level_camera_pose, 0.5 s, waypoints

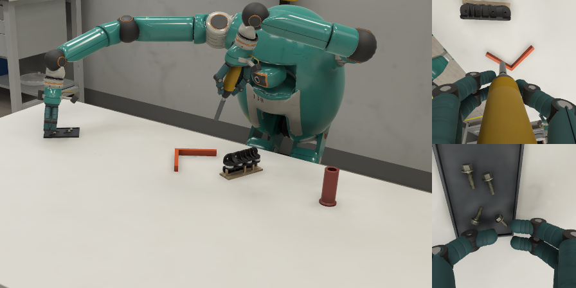R -514 754 1867, -9 97 -22, 26 -19 -95, 14, tips 0 -16 129, 12 15 130, -12 15 131. L 58 516 1660, -26 94 22, -79 -7 -60, 23, tips 0 21 145, 12 -18 146, -12 -19 146. Base. Camera 772, 2 38 92, 100 -5 0
R371689717491597478526481405014t500500500i500500500m500500500 L514629665474594522421493440023t500500500i500500500m500500500 B500500500

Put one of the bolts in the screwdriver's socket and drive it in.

R372693717491597478526481405014 L514629665474594522421493440008t500480492i500510497m500512495
